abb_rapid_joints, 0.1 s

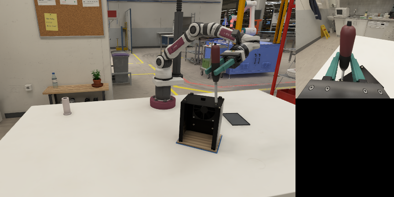R joints -28 46 60 -102 109 -102, 537 34 338, 35 -86 -37, -94 -33 -9, 31. Camera 1206 -345 497, -92 19 -34, 20 98 -1
MoveAbsJ [-28.3,45.9,60.4,-102.1,109.0,-101.8], vmax, fine, tool0;
g_MoveTo 30.7;

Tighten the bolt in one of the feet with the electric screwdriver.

MoveAbsJ [-28.3,46.0,60.4,-102.1,108.8,-101.5], vmax, fine, tool0;
g_MoveTo 0.0;
